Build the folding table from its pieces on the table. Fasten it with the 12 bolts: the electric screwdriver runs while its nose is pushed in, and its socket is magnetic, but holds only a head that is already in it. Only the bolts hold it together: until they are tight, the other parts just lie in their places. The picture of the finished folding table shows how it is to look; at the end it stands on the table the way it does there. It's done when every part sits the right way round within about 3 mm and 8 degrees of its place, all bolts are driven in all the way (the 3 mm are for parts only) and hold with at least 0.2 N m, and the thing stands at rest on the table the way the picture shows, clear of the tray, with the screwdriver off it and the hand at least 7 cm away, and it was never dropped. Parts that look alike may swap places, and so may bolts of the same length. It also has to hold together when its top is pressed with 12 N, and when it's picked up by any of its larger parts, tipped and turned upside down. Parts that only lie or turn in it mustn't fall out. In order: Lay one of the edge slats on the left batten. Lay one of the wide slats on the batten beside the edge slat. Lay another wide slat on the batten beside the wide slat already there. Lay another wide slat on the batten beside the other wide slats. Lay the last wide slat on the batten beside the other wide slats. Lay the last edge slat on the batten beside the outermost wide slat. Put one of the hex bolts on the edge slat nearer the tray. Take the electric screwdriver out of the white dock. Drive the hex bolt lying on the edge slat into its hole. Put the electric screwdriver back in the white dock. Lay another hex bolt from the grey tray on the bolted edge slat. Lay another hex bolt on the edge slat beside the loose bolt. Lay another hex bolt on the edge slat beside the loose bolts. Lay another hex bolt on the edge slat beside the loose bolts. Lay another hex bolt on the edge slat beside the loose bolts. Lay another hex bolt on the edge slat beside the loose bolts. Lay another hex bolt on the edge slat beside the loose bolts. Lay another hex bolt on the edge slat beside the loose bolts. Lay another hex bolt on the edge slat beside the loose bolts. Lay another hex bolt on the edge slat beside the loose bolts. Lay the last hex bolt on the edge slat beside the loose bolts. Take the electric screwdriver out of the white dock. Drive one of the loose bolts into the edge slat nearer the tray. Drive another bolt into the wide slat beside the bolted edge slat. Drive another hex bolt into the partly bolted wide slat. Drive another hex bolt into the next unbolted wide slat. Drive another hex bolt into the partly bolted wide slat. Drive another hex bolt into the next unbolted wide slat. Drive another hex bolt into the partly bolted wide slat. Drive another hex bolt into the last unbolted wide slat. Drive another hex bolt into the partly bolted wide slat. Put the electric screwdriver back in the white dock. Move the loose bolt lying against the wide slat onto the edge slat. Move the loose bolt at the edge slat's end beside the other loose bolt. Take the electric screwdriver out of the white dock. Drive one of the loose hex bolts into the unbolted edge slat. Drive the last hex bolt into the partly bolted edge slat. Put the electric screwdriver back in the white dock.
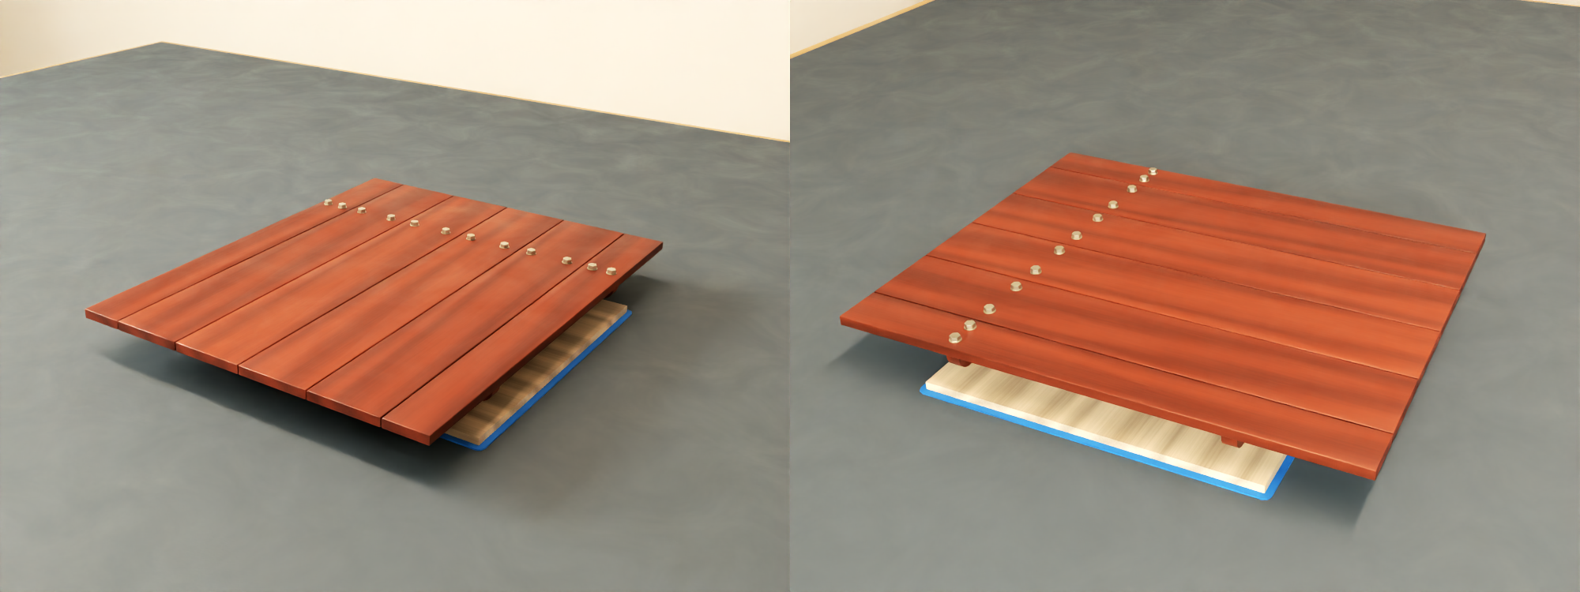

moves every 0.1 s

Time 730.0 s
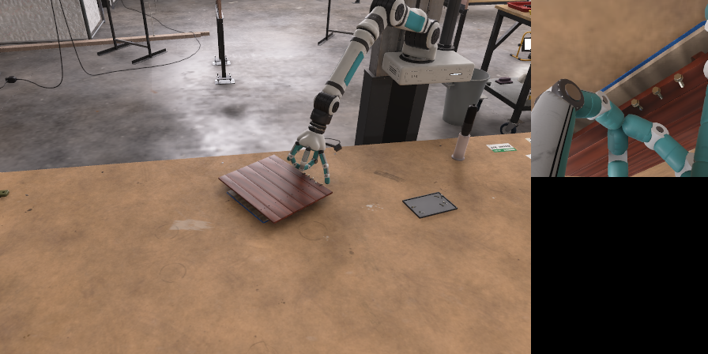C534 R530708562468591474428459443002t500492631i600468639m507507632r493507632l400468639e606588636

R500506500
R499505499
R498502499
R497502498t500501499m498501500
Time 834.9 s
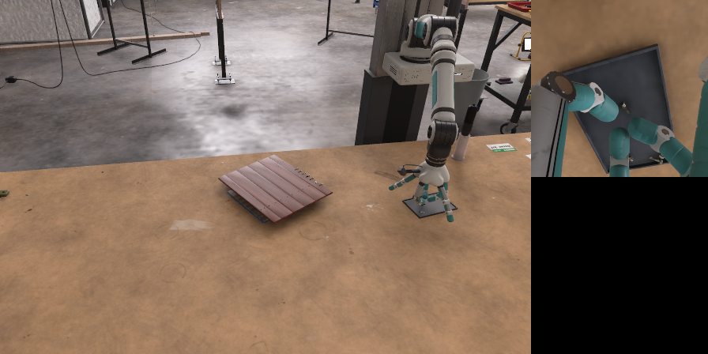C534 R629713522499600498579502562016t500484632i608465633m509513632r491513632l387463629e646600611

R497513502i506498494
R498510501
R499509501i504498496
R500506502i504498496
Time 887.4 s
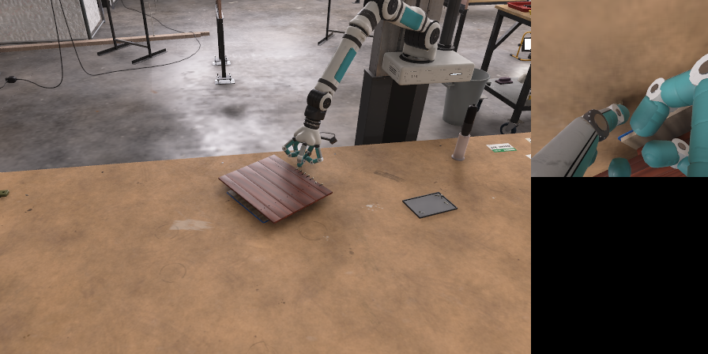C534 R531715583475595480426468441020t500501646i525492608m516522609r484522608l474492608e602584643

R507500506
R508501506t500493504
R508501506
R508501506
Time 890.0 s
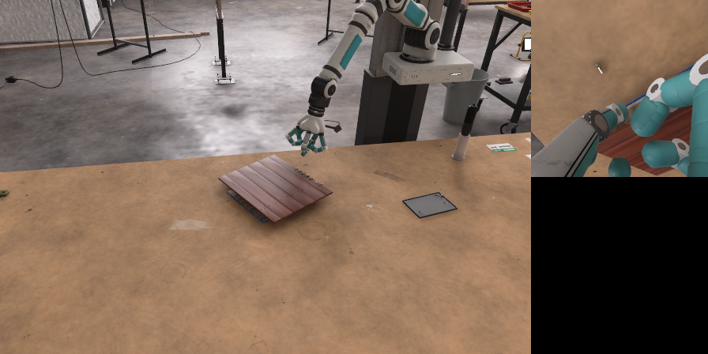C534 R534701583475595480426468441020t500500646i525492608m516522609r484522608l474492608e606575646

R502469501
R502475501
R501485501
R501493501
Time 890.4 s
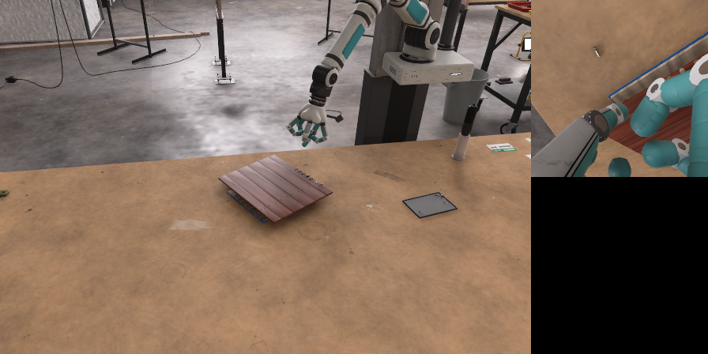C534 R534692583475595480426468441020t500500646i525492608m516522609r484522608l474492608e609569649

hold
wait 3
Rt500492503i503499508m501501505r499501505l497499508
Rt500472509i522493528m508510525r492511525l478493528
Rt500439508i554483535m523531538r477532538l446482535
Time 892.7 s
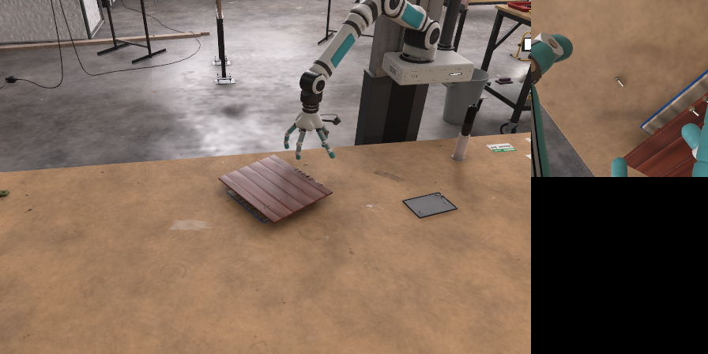C534 R537699587498600497410497457129t500427647i613463629m543559647r457559647l387463629e603580645

R501497501t500506500m498496500r502497500
Rt500506500m498496500r503497500
R500499501t500499500m497496500r503496500
Rt500512500i497501503m489486499r511486499l503501503
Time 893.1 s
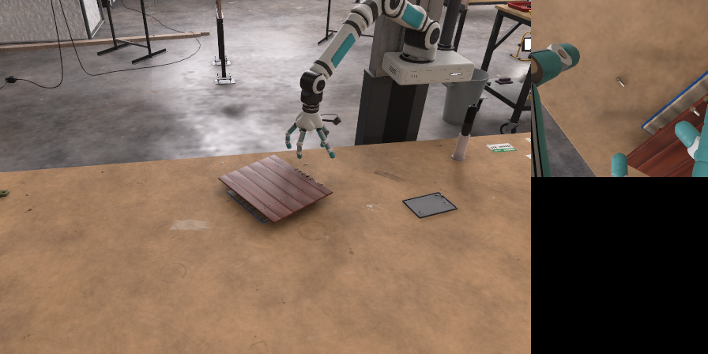C534 R537699587498600497410497457116t500434647i613463629m539553647r461553647l387463629e603580645

Rt500529496i495502505m482475496r518475496l506502505
Rt500499500i497501502m502503500r498503500l504501504
Rt500489500i502499498r492511501l497499497
Ri504499496m510514501
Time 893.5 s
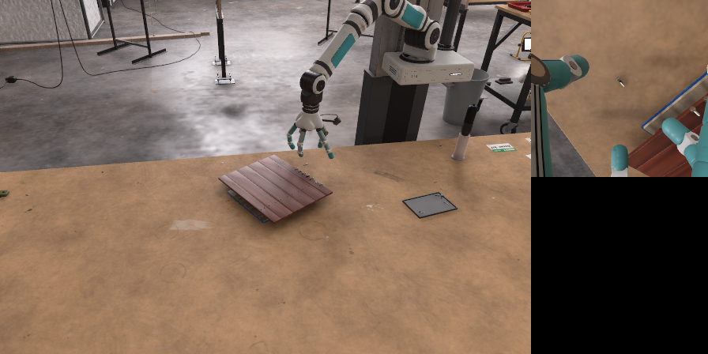C534 R537699587498600497410497457100t500440647i609464632m534546647r466546647l391464632e603580645

hold
hold
hold
Rt500503500m498498500r501498500
Rt500506500m497496500r502496500
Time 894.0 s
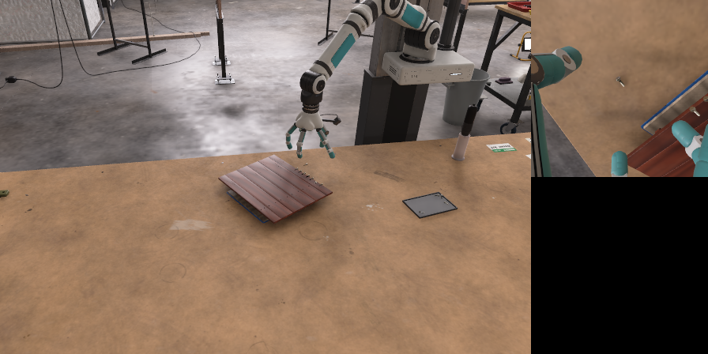C534 R537699587498600497410497457109t500438647i612464629m537551647r463551647l387463629e603580645

Rm497496500
Rm498497500r503496500
Rt500505500i499500501m497496500r503496500l501500501
Rt500512499i496501504m493491499r507491499l505502505
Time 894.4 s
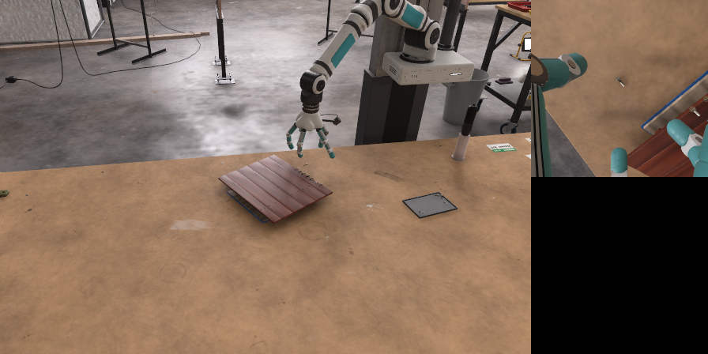C534 R537699587498600497410497457096t500444647i612464630m533546647r466546647l387463629e603580645

Rt500520496i494502505m489485497r511486497l506502505
Rt500531491i494502505m483476493r517477493l506502505
Rt500528491i494502505m483477493r517477493l506502505
Rt500491504i506498495m503504503r497503503l494498495
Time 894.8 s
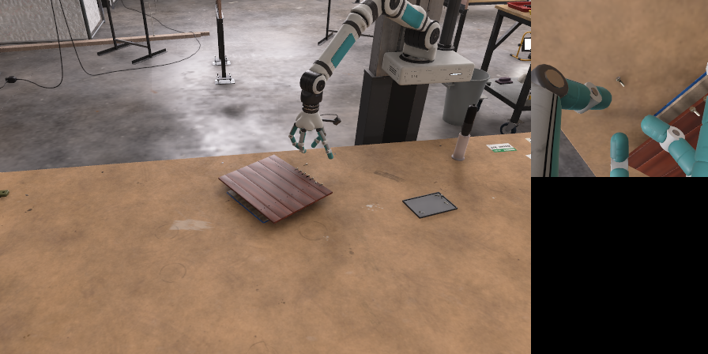C534 R537699587498600497410497457035t500477638i606466635m516522641r484522641l394466635e603580645

hold
hold
Rt500499497m501502497r499502497
Rt500504494m498497494r502498494
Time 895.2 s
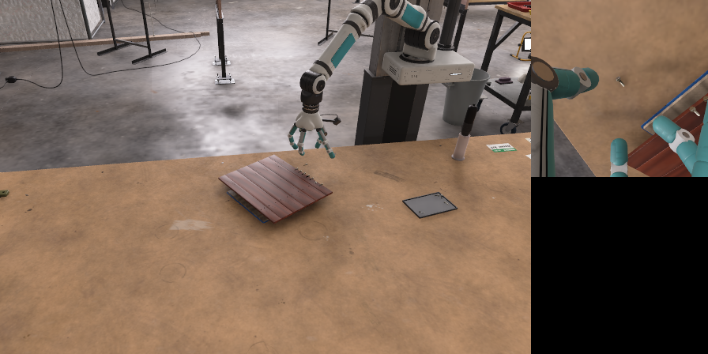C534 R537699587498600497410497457066t500459644i613463629m524533644r476533644l387463629e603580645

Rt500505494m498497494r503497494
Rt500504499m498498499r502498499
Rt500511496i497501503m494492497r506492497l503501503
Rt500520490i495502505m489485492r510485492l505502505
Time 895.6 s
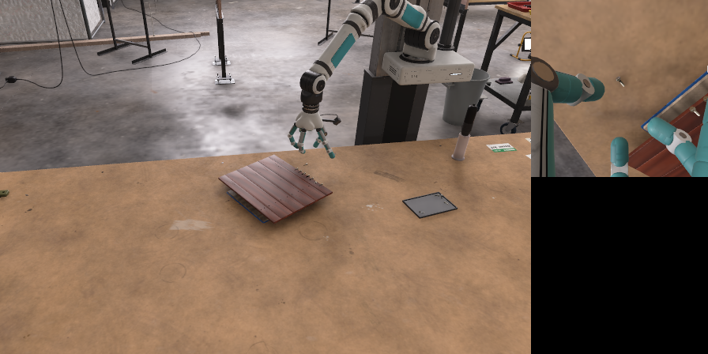C534 R537699587498600497410497457048t500469638i611464631m519527639r481527640l389464631e603580645

Rt500525483i493502506m486480487r514480487l507502506
Rt500517487i493502506m490486489l507502506
Rt500485506i505498496m506508499r494508499l495498495
Rt500480508i506498494l494498494
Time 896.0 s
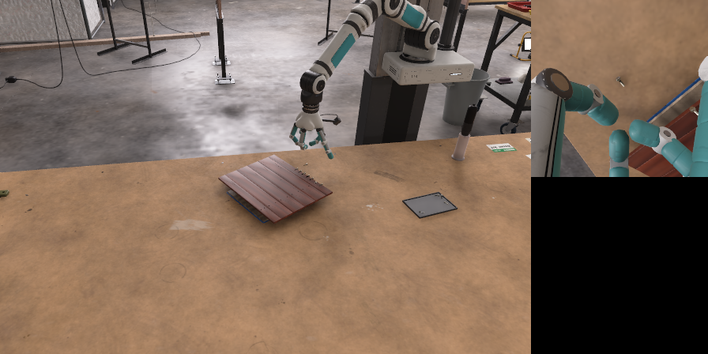C534 R537699587498600497410497457027t500478632i608465633m512517630r487517631l392465634e603580645

Rt500484506i504499496l496499497
Rt500495499i504499496l496499496
Rt500500499i504499496m498497500r502497500
Rt500503499m497496500r503496500
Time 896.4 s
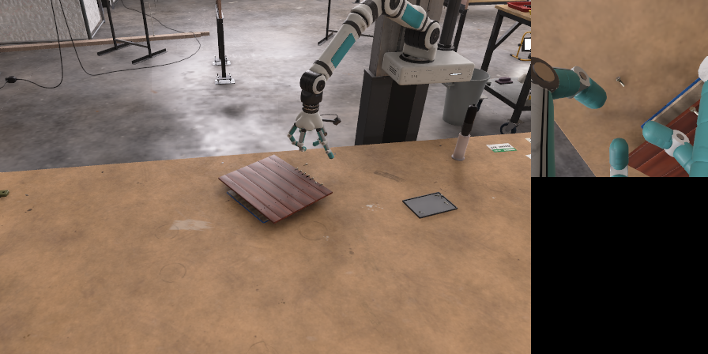C534 R537699587498600497410497457042t500469633i609465633m517523632r483523633l388464630e603580645

Rt500504500r503496500
hold
Rt500504500
Rt500502499m499499499r501499499l500500501
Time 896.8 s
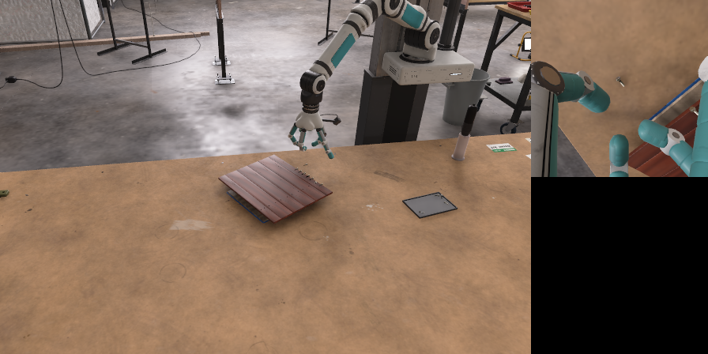C534 R537699587498600497410497457035t500474632i609465633m515521632r485520633l387464629e603580645

Rt500506497i502499498m497495497r504495497l503501503
Rt500512492i499500500m493490493r508490493l506502505
Rt500517488i497501502m490486489r510486489l506502506
Rt500515490i496501503m490487490r509487490l505501504
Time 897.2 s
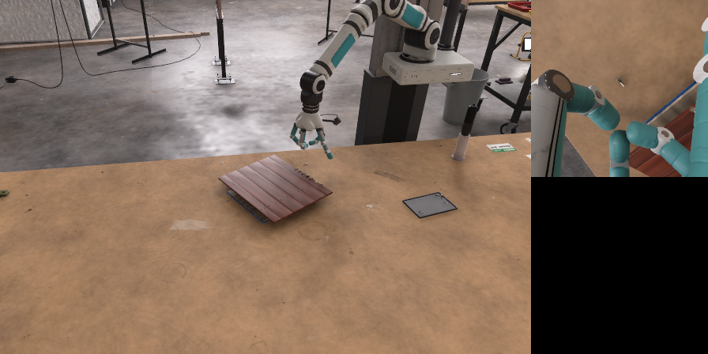C534 R537699587498600497410497457006t500489622i603466637m507509624r493509624l395466636e603580645

Rt500509496i497501502m493491495r506491494l504501503
Rt500504502i499501501m495495500r505496499l504501503
Rt500502503i498501502m497498502r504498501l506502504
Rt500491509i502499498m504508508r497508508l502501501
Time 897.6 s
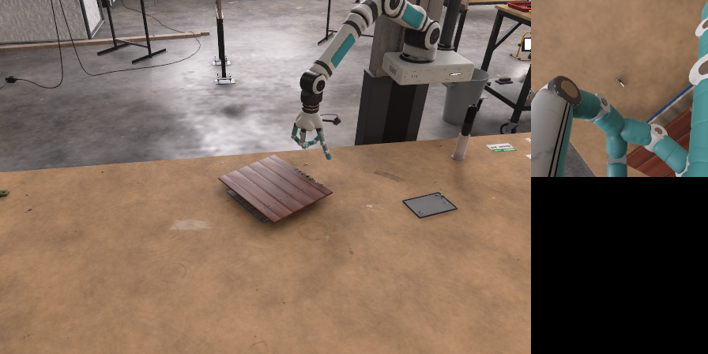C534 R537699587498600497410497457000t500493625i599468641m506505626r493505627l400467640e603580645

R501503501500501499500t500491508i509497493l493498494
R502518502502503497500i509497493l490497492
R503530504503504496500i509497493l489496491
R502529503i507498494m500501501l492498494
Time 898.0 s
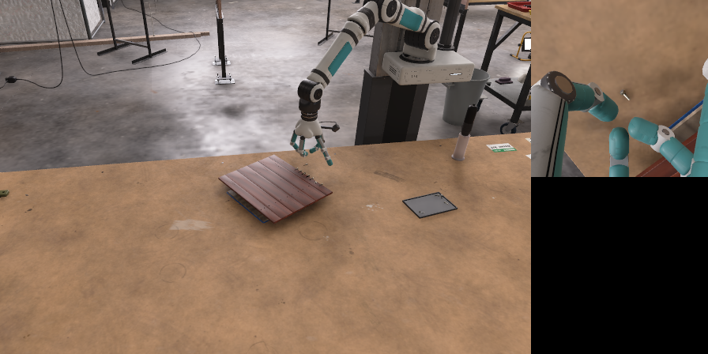C534 R538708588502600500408502461016t500484632i609465633m510513632r490513632l390464632e601586643

R501518502i505498495
R501508502500500500500i503499497l499500499
Ri502499498
Rl498499498
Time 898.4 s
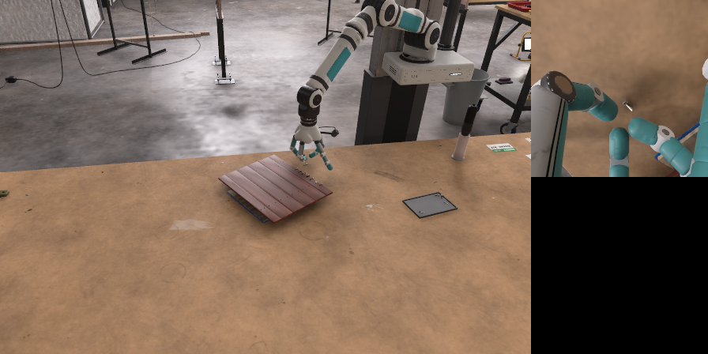C534 R538712588502600500408502461016t500484632i611464631m509513632r490513632l389464631e599589642

hold
Ri501500499
Rl499500499
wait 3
R501500500
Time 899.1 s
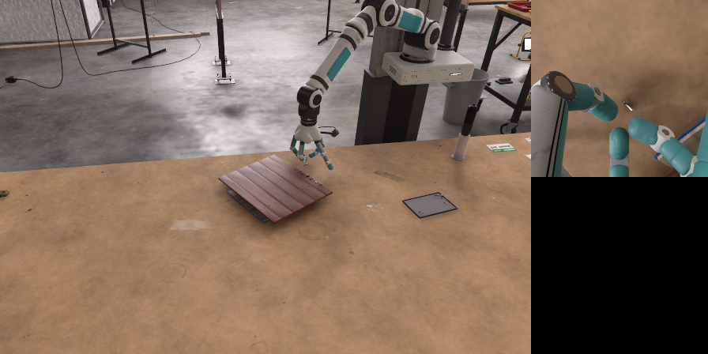C534 R538712588502600500408502461016t500484632i613463629m509513632r490513632l387464629e600589642

R502506499
R502512498
R501513498
R500511498
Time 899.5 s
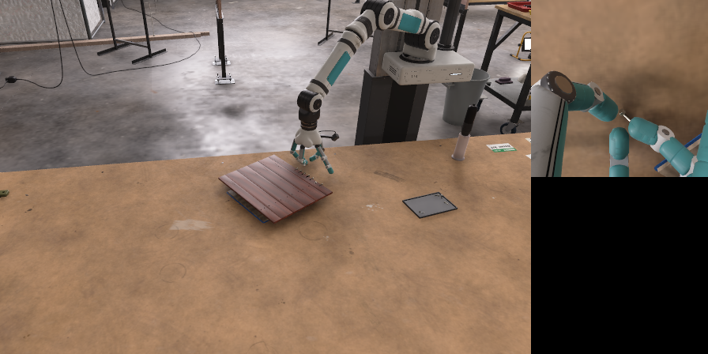C534 R538716587502600501408502461016t500484632i613463629m509513632r490513632l387464629e599592641

R500508500
R500507501
hold
hold
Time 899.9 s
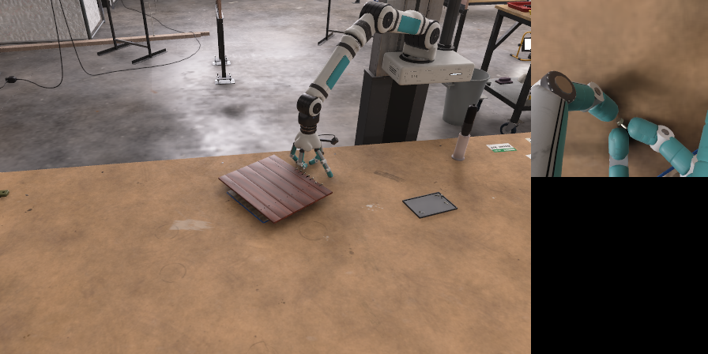C534 R538719587502600500408502461016t500484632i613463629m509513632r490512632l387464629e598595640

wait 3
Rt500503500m499498501r502499501
Rt500502499i499500501m499499500r501500500l501500501
Rt500503498i496501503m498498499r502498499l504501504
Rt500505496i494502505m497496497r503496497l506502505
